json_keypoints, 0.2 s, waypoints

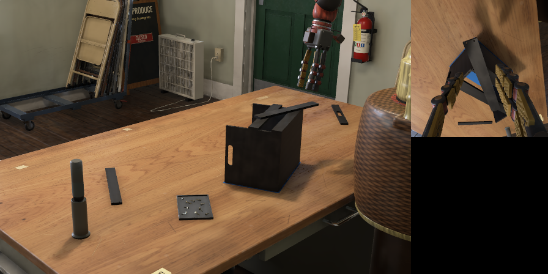R 480 -74 283, 2 27 -96, -92 38 9, 60. Base. Camera -638 1502 778, 67 -66 -34, -70 -71 1
{"arm": {"points": [477.3, -106.4, 398.3, 516.8, -88.9, 279.3, 442.9, -58.8, 286.2]}, "base": [0.0, 0.0, 0.000]}

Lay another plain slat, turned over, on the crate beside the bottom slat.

{"arm": {"points": [482.6, -64.8, 406.0, 521.2, -63.0, 285.5, 442.9, -46.2, 287.3]}}
